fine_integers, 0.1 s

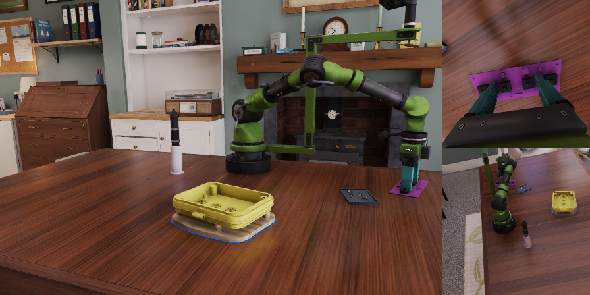R 61 527 16, 0 -1 -100, -96 27 0, 79. Camera 1210 401 343, -90 -38 -20, -38 92 -2
6138,52702,1619,18921,-25064,98,7881

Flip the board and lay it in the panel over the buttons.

6119,52771,1613,18907,-25072,85,3881
